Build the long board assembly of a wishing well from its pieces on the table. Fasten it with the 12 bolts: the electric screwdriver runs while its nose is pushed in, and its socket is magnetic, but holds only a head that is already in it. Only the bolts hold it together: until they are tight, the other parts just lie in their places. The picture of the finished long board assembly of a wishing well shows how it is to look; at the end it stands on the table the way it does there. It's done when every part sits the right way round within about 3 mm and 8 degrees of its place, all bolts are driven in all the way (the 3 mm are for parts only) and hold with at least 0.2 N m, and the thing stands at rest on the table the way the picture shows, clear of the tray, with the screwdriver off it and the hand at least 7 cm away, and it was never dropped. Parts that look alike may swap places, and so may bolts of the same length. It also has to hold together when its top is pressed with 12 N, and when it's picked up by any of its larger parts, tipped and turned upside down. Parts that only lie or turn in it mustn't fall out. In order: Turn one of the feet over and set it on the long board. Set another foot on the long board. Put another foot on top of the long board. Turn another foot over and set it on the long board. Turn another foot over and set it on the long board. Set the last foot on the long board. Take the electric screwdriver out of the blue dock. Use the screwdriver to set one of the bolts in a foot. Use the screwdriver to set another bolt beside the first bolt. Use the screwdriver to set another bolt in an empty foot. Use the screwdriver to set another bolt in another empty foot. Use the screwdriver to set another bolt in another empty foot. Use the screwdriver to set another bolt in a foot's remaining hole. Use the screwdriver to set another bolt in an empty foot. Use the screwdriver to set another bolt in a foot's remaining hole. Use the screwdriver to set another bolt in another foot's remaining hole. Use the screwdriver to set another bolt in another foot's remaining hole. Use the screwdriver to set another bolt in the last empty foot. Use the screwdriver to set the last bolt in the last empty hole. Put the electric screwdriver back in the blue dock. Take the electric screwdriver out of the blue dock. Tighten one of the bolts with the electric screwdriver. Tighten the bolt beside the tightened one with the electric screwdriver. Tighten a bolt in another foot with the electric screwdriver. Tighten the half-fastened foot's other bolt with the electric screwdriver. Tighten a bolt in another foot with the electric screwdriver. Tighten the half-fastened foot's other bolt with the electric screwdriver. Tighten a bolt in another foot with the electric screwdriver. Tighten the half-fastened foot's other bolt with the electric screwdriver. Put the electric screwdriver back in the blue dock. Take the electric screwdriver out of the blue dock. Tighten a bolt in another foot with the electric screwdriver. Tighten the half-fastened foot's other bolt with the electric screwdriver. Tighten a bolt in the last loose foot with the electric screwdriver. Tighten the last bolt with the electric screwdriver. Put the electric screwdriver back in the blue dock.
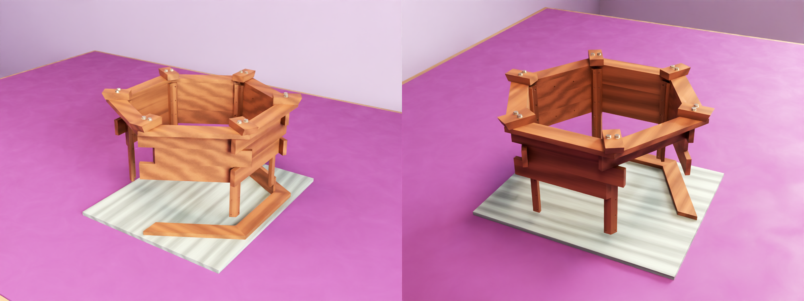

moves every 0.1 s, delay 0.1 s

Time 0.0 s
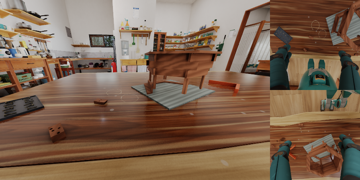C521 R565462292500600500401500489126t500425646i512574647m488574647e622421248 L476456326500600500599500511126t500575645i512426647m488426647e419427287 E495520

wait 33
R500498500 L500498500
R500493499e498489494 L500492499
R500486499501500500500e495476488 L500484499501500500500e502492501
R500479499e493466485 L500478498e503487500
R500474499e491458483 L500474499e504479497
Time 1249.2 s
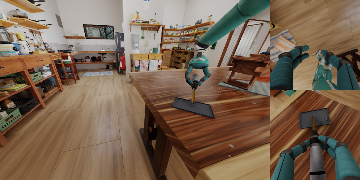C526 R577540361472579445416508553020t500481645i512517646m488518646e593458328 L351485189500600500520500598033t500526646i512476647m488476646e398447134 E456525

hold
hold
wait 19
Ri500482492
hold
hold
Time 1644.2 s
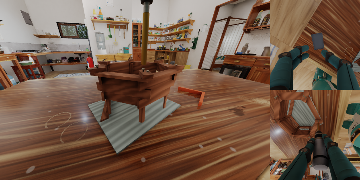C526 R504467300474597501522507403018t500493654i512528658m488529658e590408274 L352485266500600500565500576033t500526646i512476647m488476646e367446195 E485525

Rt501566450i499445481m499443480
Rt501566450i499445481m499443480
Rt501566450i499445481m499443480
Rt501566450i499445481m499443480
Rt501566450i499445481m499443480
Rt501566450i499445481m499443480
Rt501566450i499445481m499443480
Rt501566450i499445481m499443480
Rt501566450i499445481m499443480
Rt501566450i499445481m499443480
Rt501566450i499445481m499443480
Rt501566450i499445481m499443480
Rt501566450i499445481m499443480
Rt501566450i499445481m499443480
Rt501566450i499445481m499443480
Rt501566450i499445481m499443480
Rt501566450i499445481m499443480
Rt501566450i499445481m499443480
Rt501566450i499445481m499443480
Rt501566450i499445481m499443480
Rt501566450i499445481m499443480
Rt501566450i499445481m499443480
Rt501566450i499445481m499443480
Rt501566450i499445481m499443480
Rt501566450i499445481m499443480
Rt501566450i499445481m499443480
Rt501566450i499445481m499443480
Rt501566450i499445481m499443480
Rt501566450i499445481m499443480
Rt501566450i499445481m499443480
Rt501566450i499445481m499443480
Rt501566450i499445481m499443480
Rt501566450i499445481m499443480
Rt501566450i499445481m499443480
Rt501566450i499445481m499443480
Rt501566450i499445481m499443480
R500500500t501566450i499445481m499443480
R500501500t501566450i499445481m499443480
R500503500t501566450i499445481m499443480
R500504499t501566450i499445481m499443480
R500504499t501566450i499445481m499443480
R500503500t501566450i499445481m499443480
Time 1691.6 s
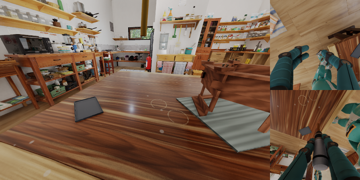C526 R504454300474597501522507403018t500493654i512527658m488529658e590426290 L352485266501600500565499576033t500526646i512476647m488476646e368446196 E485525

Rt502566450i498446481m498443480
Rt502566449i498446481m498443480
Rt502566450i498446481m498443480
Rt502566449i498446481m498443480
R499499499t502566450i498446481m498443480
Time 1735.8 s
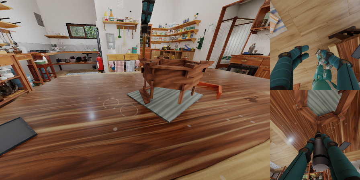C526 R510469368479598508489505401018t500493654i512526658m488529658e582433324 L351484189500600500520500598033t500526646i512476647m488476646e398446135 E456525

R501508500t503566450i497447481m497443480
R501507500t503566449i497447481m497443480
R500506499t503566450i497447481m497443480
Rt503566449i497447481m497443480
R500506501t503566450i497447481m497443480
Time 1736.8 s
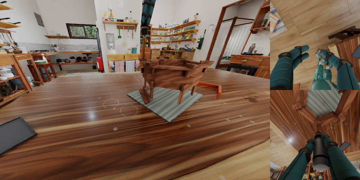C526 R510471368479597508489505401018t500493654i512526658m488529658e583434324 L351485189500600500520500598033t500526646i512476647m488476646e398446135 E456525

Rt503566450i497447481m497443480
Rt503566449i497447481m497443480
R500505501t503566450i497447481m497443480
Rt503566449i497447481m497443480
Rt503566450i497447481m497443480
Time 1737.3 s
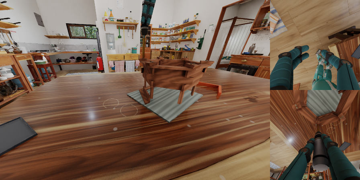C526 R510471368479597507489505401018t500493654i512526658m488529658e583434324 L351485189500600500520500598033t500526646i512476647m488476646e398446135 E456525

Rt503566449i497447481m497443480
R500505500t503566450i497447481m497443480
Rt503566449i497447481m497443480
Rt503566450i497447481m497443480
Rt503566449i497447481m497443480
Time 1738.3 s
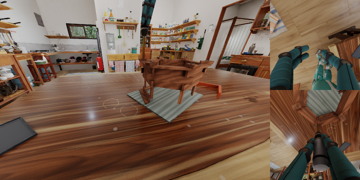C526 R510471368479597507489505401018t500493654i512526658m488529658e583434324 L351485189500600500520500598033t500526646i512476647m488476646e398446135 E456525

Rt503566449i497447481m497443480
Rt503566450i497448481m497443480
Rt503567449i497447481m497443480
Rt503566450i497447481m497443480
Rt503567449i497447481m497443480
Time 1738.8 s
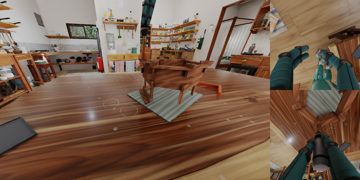C526 R510471368479597507489505401018t500492654i512526658m488529658e583434324 L351485189500600500520500598033t500526646i512476647m488476646e398446135 E456525

Rt503566450i497448481m497443480
Rt503567449i497448481m497443480
Rt503566450i497447481m497443480
Rt503567449i497447481m497443480
Rt503566450i497447481m497443480
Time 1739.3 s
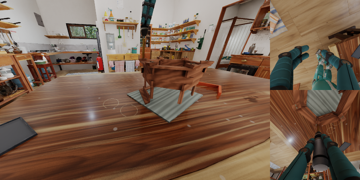C526 R510471368479598507489505401018t500492654i512526658m488529658e583434324 L351485189500600500520500598033t500526646i512476647m488476646e398446135 E456525

Rt503567449i497448481m497443480
Rt503566450i497448481m497443480
Rt503567449i497447481m497443480
Rt503566450i497447481m497443480
Rt503567449i497447481m497443480
Rt503566450i497448481m497443480
Rt503567449i497448481m497443480
Rt503566450i497447481m497443480
Rt503567449i497447481m497443480
Rt503566450i497447481m497443480
Rt503567449i497448481m497443480
Rt503566450i497448481m497443480
Rt503567449i497447481m497443480
Rt503566450i497447481m497443480
Rt503567449i497447481m497443480
Rt503566450i497448481m497443480
Rt503567449i497448481m497443480
Rt503566450i497447481m497443480
Rt503567449i497447481m497443480
Rt503566450i497447481m497443480
Rt503567449i497448481m497443480
Rt503566450i497448481m497443480
Rt503567449i497447481m497443480
Rt503566450i497447481m497443480
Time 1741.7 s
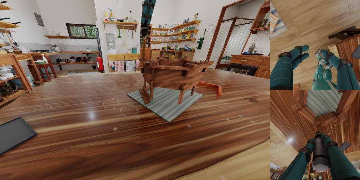C526 R510471368479598507489505401018t500492654i512526658m488529658e583434324 L351485189500600500520500598033t500526646i512476647m488476646e398446135 E456525

Rt503567449i497447481m497443480
Rt503566450i497448481m497443480
Rt503567449i497448481m497443480
Rt503566450i497447481m497443480
Rt503567449i497447481m497443480
Rt503566450i497447481m497443480
R501499500t503567449i497448481m497443480
R501492500t503566450i497448481m497443480e497501502
R500489502500500499500t503567449i497448481m497443480
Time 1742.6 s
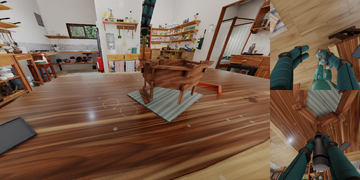C526 R510471368479598507489505401018t500492654i512526658m488529658e583434324 L351485189500600500520500598033t500526646i512476647m488476646e398446135 E456525

R499486503500500499500t503566450i497447481m497443480
R500489504500500499500t503567449i497447481m497443480
R501496506t503566450i497447481m497443480
R502500505t503567449i497448481m497443480
Rt503566450i497448481m497443480
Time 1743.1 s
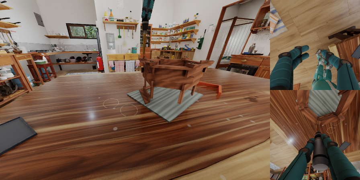C526 R511466370481598507489505401018t500492654i512526658m488529658e580433325 L351484189500600500520500598033t500526646i512476647m488476646e398446135 E456525

Rt503567449i497448481m497443480
Rt503566450i497447481m497443480
Rt503567449i497447481m497443480
Rt503566450i497448481m497443480
Rt503567449i497448481m497443480
Rt503566450i497448481m497443480
Rt503567449i497447481m497443480
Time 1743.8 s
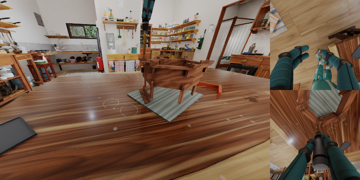C526 R511466370481598507489505401018t500492654i512526658m488529658e580433325 L351484189500600500520500598033t500526646i512476647m488476646e398446135 E456525

Rt503566450i497447481m497443480
Rt503567449i497448481m497443480
Rt503566450i497448481m497443480
Rt503567449i497448481m497443480
Rt503566450i497447481m497443480
Rt503567449i497447481m497443480
Rt503566450i497448481m497443480
Rt503567449i497448481m497443480
Rt503566450i497448481m497443480
Rt503567449i497447481m497443480
Rt503566450i497447481m497443480
Rt503567449i497448481m497443480
Rt503566450i497448481m497443480
Rt503567449i497448481m497443480
Rt503566450i497447481m497443480
Rt503567449i497447481m497443480
Rt503566450i497448481m497443480
Rt503567449i497448481m497443480
Rt503566450i497448481m497443480
Rt503567449i497447481m497443480
Rt503566450i497447481m497443480
Rt503567449i497448481m497443480
Rt503566450i497448481m497443480
Rt503567449i497448481m497443480
Rt503566450i497447481m497443480
Rt503567449i497447481m497443480
Rt503566450i497448481m497443480
Rt503567449i497448481m497443480
Rt503566450i497448481m497443480
Rt503567449i497447481m497443480
Rt503566450i497447481m497443480
Rt503567449i497448481m497443480
Rt503566450i497448481m497443480
Rt503567449i497448481m497443480
Rt503566450i497447481m497443480
Rt503567449i497447481m497443480
Rt503566450i497448481m497443480
R500500500t503567449i497448481m497443480
R500501499t503566450i497448481m497443480
R500502499t503567449i497447481m497443480
R500503499t503566450i497447481m497443480
R500504500t503567449i497448481m497443480
R499504500t503566450i497448481m497443480
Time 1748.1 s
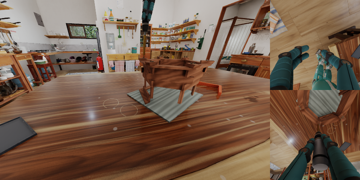C526 R511467370481598507489505401018t500492654i512526658m488529658e580433325 L351484189500600500520500598033t500526646i512476647m488476646e398446135 E456525

R499504500t503567449i497448481m497443480
R500505500t503566450i497447481m497443480
R501507501t503567449i497447481m497443480
R501508501t503566450i497447481m497443480
R501508501t503567449i497448481m497443480
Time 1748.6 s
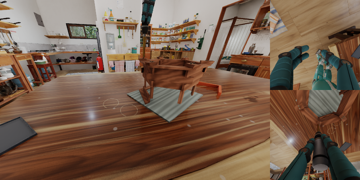C526 R511469370481598507489505401018t500492654i512526658m488529658e581433325 L351484189500600500520500598033t500526646i512476647m488476646e398446135 E456525

Rt503566450i497448481m497443480
Rt503567449i497448481m497443480
Rt503566450i497447481m497443480
R501505501t503567449i497447481m497443480
Rt503566450i497448481m497443480
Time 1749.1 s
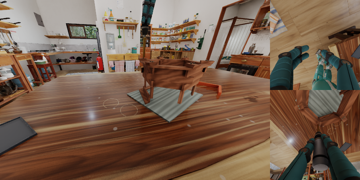C526 R511470370481598507489505401018t500492654i512526658m488529658e581434325 L351484189500600500520500598033t500526646i512476647m488476646e398446135 E456525

R501505500t503567449i497448481m497443480
Rt503566450i497448481m497443480
R501505501t503567449i497447481m497443480
Rt503566450i497447481m497443480
Rt503567449i497448481m497443480
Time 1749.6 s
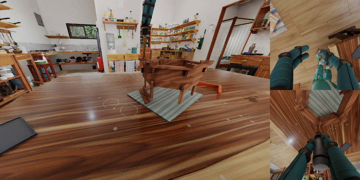C526 R511470370481598508489505401018t500492654i512526658m488529658e581434325 L351484189500600500520500598033t500526646i512476647m488476646e398446135 E456525

R501505501t503566450i497448481m497443480
Rt503567449i497448481m497443480
Rt503566450i497447481m497443480
R500505501t503567449i497447481m497443480
Rt503566450i497448481m497443480
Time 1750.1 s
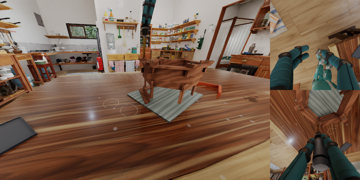C526 R511470370480598507489505401018t500492654i512526658m488529658e581434325 L351484189500600500520500598033t500526646i512476647m488476646e398446135 E456525

Rt503567449i497448481m497443480
R501505500t503566450i497448481m497443480
Rt503567449i497447481m497443480
R501505501t503566450i497447481m497443480
Rt503567449i497448481m497443480
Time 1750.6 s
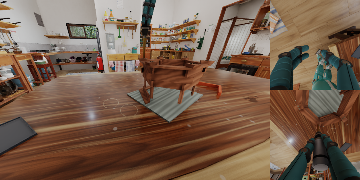C526 R511471370481598507489505401018t500492654i512526658m488529658e581434325 L351484189500600500520500598033t500526646i512476647m488476646e398446135 E456525

R500506501t503566450i497448481m497443480
Rt503567449i497448481m497443480
Rt503566450i497447481m497443480
Rt503567449i497447481m497443480
Rt503566450i497448481m497443480
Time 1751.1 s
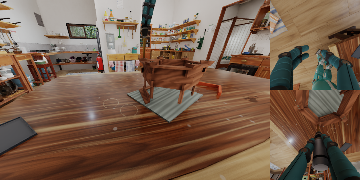C526 R511471370480598507489505401018t500492654i512526658m488529658e581434325 L351484189500600500520500598033t500526646i512476647m488476646e398446135 E456525

Rt503567449i497448481m497443480
Rt503566450i497448481m497443480
Rt503567449i497447481m497443480
Rt503566450i497448481m497443480
Rt503567449i497450481m497443480
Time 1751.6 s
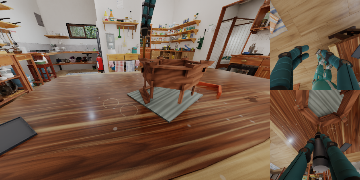C526 R511471370480598507490505401017t500492654i512523658m488530658e581434325 L351484189500600500520500598033t500526646i512476647m488476646e398446135 E456525

Rt503566450i497449480m497443480
Rt503567449i497449480m497443480
Rt503566450i497449480m497443480
Rt503567449i497449480m497443480
Rt503566450i497449480m497443480
Rt503567449i497449480m497443480
Rt503566450i497449480m497443480
Rt503567449i497449480m497443480
Rt503566450i497449480m497443480
Rt503567449i497449480m497443480
Rt503566450i497449480m497443480
Rt503567449i497449480m497443480
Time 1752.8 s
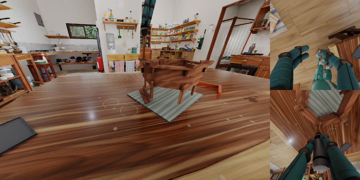C526 R511471370480598507489505401017t500492654i512523658m488530658e581434325 L351484189500600500520500598033t500526646i512476647m488476646e398446135 E456525

Rt503566450i497449480m497443480
Rt503567449i497449480m497443480
Rt503566450i497449480m497443480
Rt503567449i497449480m497443480
Rt503566450i497449480m497443480
Rt503567449i497449480m497443480
Rt503566450i497449480m497443480
Rt503567449i497449480m497443480
Rt503566450i497449480m497443480
Rt503567449i497449480m497443480
Rt503566450i497449480m497443480
Rt503567449i497449480m497443480
Rt503566450i497449480m497443480
Rt503567449i497449480m497443480
Rt503566450i497449480m497443480
Rt503567449i497449480m497443480
Rt503566450i497449480m497443480
Rt503567449i497449480m497443480
Rt503566450i497449480m497443480
Rt503567449i497449480m497443480
Rt503566450i497449480m497443480
Rt503567449i497449480m497443480
Rt503566450i497449480m497443480
Rt503567449i497449480m497443480
Rt503566450i497449480m497443480
Rt503567449i497449480m497443480
Rt503566450i497449480m497443480
Rt503567449i497449480m497443480
Rt503566450i497449480m497443480
Rt503567449i497449480m497443480
Rt503566450i497449480m497443480
Rt503567449i497449480m497443480
Rt503566450i497449480m497443480
Rt503567449i497449480m497443480
Rt503566450i497449480m497443480
Rt503567449i497449480m497443480
Rt503566450i497449480m497443480
Rt503567449i497449480m497443480
Rt503566450i497449480m497443480
Rt503567449i497449480m497443480
Rt503566450i497449480m497443480
Rt503567449i497449480m497443480
Rt503566450i497449480m497443480
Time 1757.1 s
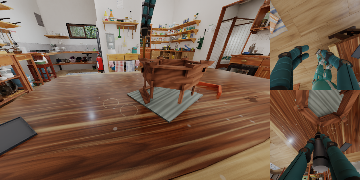C526 R511471370480598507489505401017t500492654i512523658m488530658e581434325 L351484189500600500520500598033t500526646i512476647m488476646e398446135 E456525

Rt503567449i497449480m497443480
Rt503566450i497449480m497443480
Rt503567449i497449480m497443480
Rt503566450i497449480m497443480
Rt503567449i497449480m497443480
Rt503566450i497449480m497443480
Rt503567449i497449480m497443480
Rt503566450i497449480m497443480
Rt503567449i497449480m497443480
Rt503566450i497449480m497443480
Rt503567449i497449480m497443480
Rt503566450i497449480m497443480
Rt503567449i497449480m497443480
Rt503566450i497449480m497443480
Rt503567449i497449480m497443480
Rt503566450i497449480m497443480
Rt503567449i497449480m497443480
Rt503566450i497449480m497443480
Rt503567449i497449480m497443480
Rt503566450i497449480m497443480
Rt503567449i497449480m497443480
Rt503566450i497449480m497443480
Rt503567449i497449480m497443480
Rt503566450i497449480m497443480
Rt503567449i497449480m497443480
Rt503566450i497449480m497443480
Rt503567449i497449480m497443480
Rt503566450i497449480m497443480
Rt503567449i497449480m497443480
Rt503566450i497449480m497443480
Rt503567449i497449480m497443480
Rt503566450i497449480m497443480
Rt503567449i497449480m497443480
Rt503566450i497449480m497443480
Rt503567449i497449480m497443480
Rt503566450i497449480m497443480
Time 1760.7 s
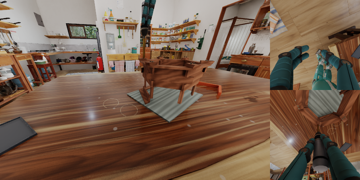C526 R511471370480598507489505401017t500492654i512523658m488530658e581434325 L351484189500600500520500598033t500526646i512476647m488476646e398446135 E456525

Rt503567449i497449480m497443480
Rt503566450i497449480m497443480
Rt503567449i497449480m497443480
Rt503566450i497449480m497443480
Rt503567449i497449480m497443480
Rt503566450i497449480m497443480
Rt503567449i497449480m497443480
Rt503566450i497449480m497443480
Rt503567449i497449480m497443480
Rt503566450i497449480m497443480
Rt503567449i497449480m497443480
R501503501t503566450i497449480m497443480
R500500501t503567449i497449480m497443480
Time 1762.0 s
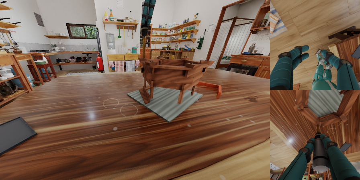C526 R511471370481598507489505401017t500492654i512523658m488530658e581434325 L351484189500600500520500598033t500526646i512476647m488476646e398446135 E456525

R500497501t503566450i497449480m497443480
R500493501t503567449i497449480m497443480
R500488501t503566450i497449480m497443480
R500484500t503567449i497449480m497443480
R500487499t503566450i497449480m497443480
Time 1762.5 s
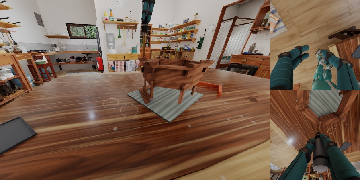C526 R511467370481598507489505401017t500492654i512523658m488530658e580433325 L351484189500600500520500598033t500526646i512476647m488476646e398446135 E456525

Rt503567449i497449480m497443480
Rt503566450i497449480m497443480
Rt503567449i497449480m497443480
Rt503566450i497449480m497443480
Rt503567449i497449480m497443480
Rt503566450i497449480m497443480
Rt503567449i497449480m497443480
Rt503566450i497449480m497443480 B500497497
Rt503567449i497449480m497443480 B500493491
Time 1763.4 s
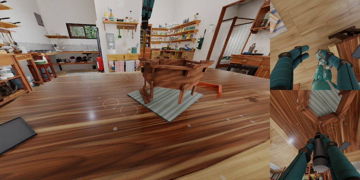C526 R511465370481598507489505401017t500492654i512523658m488530658e579432325 L351484189500600500520500598033t500526646i512476647m488476646e398446135 E456525

Rt503566450i497449480m497443480 B499488484
R502500501t503567449i497449480m497443480 B499483477
Rt503566450i497449480m497443480 B498478472
Rt503567449i497449480m497443480 B498474467
Rt503566450i497449480m497443480 B498471462
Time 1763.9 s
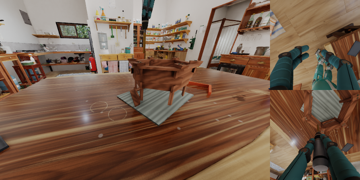C526 R511465370481598507489505401017t500492654i512523658m488530658e580432325 L351484189500600500520500598033t500526646i512476647m488476646e398446135 E456525

Rt503567449i497449480m497443480 B497468458
Rt503566450i497449480m497443480 B497466456
Rt503567449i497449480m497443480 B497465453
Rt503566450i497449480m497443480 B497464452
Rt503567449i497449480m497443480 B496463452
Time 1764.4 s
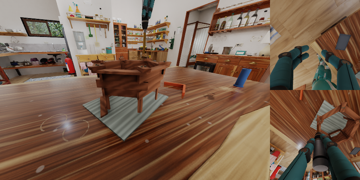C526 R511465370481598507489505401017t500492654i512523658m488530658e580432325 L351484189500600500520500598033t500526646i512476647m488476646e398446135 E456525

Rt503566450i497449480m497443480 B496463452
Rt503567449i497449480m497443480 B497465454
Rt503566450i497449480m497443480 B497467457
Rt503567449i497449480m497443480 B497470460
Rt503566450i497449480m497443480 B498473464
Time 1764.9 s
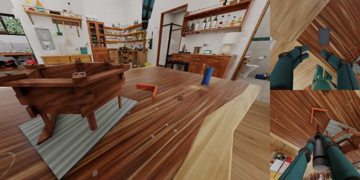C526 R511465370481598507489505401017t500492654i512523658m488530658e579432324 L351484189500600500520500598033t500526646i512476647m488476646e398446134 E456525

Rt503567449i497449480m497443480 B499477469
Rt503566450i497449480m497443480 B499481475
Rt503567449i497449480m497443480 B499485481
Rt503566450i497449480m497443480 B499490487
Rt503567449i497449480m497443480
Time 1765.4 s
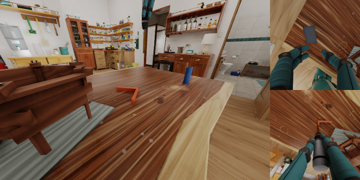C526 R511465370481598507489505401017t500492654i512523658m488530658e579432324 L351484189500600500520500598033t500526646i512476647m488476646e398446134 E456525

Rt503566450i497449480m497443480
Rt503567449i497449480m497443480
Rt503566450i497449480m497443480
Rt503567449i497449480m497443480
Rt503566450i497449480m497443480
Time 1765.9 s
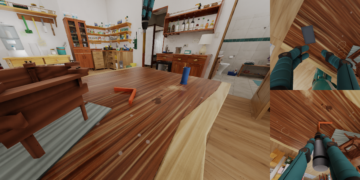C526 R511465370481598507489505401017t500492654i512523658m488530658e580432325 L351484189500600500520500598033t500526646i512476647m488476646e398446135 E456525

Rt503567449i497449480m497443480
Rt503566450i497449480m497443480
Rt503567449i497449480m497443480
Rt503566450i497449480m497443480
Rt503567449i497449480m497443480
Rt503566450i497449480m497443480
Rt503567449i497449480m497443480
Rt503566450i497449480m497443480
Rt503567449i497449480m497443480
Rt503566450i497449480m497443480
Rt503567449i497449480m497443480
Rt503566450i497449480m497443480
Rt503567449i497449480m497443480
Rt503566450i497449480m497443480
Rt503567449i497449480m497443480
Rt503566450i497449480m497443480
Rt503567449i497449480m497443480
Rt503566450i497449480m497443480
Rt503567449i497449480m497443480
Rt503566450i497449480m497443480
Rt503567449i497449480m497443480
Rt503566450i497449480m497443480
Rt503567449i497449480m497443480
Rt503566450i497449480m497443480
Rt503567449i497449480m497443480
Rt503566450i497449480m497443480
Rt503567449i497449480m497443480
Rt503566450i497449480m497443480
Rt503567449i497449480m497443480
Rt503566450i497449480m497443480
Rt503567449i497449480m497443480
Rt503566450i497449480m497443480
Rt503567449i497449480m497443480
Rt503566450i497449480m497443480
Rt503567449i497449480m497443480
Rt503566450i497449480m497443480
Rt503567449i497449480m497443480
Rt503566450i497449480m497443480
Rt503567449i497449480m497443480
Rt503566450i497449480m497443480
Rt503567449i497449480m497443480
R502493501500501500500t503566450i497449480m497443480
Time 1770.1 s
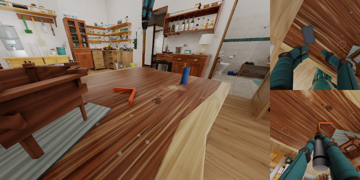C526 R511465370481598507489505401017t500492654i512523658m488530658e579432325 L351484189500600500520500598033t500526646i512476647m488476646e398446135 E456525

R506482502500503500500t503567449i497449480m497443480
R518482506500509500500t503566450i497449480m497443480
R533491511500516500500t503567449i497449480m497443480
R544502515500520500500t503566450i497449480m497443480
R547509517500521500500t503567449i497449480m497443480
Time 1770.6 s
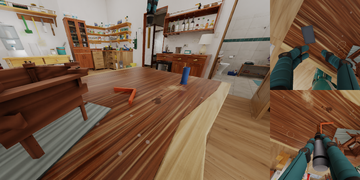C526 R519459373482598510475505403017t500492654i512523658m488530658e582432324 L351484189500600500520500598033t500526646i512476647m488476646e398446135 E456525

R548513518500522500500t503566450i497449480m497443480
R548514518500523500500t503567449i497449480m497443480
R548513517500523500500t503566450i497449479m497443480
R548512516500522500500t503567449i497449479m497443480
R547511517500522500500t503566450i497450481m497443480
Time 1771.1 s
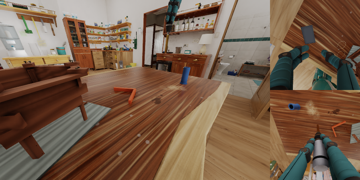C526 R545466383487598516438505422017t500492654i512523658m488529658e595440321 L351484189500600500520500598033t500526646i512476647m488476646e398446135 E456525

R547512518500523500500t503567449i497450480m497443480
R546512518500522499500t503566450i497450480m497443480
R546511518500522499500t504567449i497450480m497443480
R544510517500521500500t503566450i497450480m497443480e503500497
R541509516500519500500t504567449i497450480m497443480
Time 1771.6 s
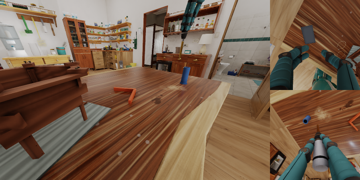C526 R570473393495598520412505453017t500492654i512522657m488529658e600446319 L351484189500600500520500598033t500526646i512476647m488476646e398446135 E456525

R532509513500516499500t503566450i497450480m497443480
R523512510501513500500t504567449i497450480m497443480
R515515506501509500500t504566450i497450480m497443480
R509514502t504567449i497450480m497443480
R503509501t504566450i497450480m497443480
